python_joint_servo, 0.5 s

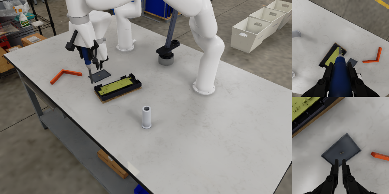R joints 49 -5 -24 151 -8 32 -13, 394 -178 78, 4 -2 -100, 70 -72 5, 9. L joints 28 26 8 71 -3 83 59, 558 -5 295, -1 -1 -100, 40 -91 1, 34. Camera 1011 800 818, -54 -52 -66, -70 72 0
right.servo_j([0.856, -0.087, -0.425, 2.634, -0.139, 0.558, -0.226])
right.gripper.move(0.009)
left.servo_j([0.494, 0.456, 0.133, 1.245, -0.047, 1.446, 1.035])
left.gripper.move(0.034)

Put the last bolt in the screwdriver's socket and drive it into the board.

right.servo_j([0.977, -0.146, -0.552, 2.616, -0.226, 0.618, -0.791])
left.servo_j([0.494, 0.456, 0.133, 1.242, -0.047, 1.448, 1.035])
left.gripper.move(0.000)
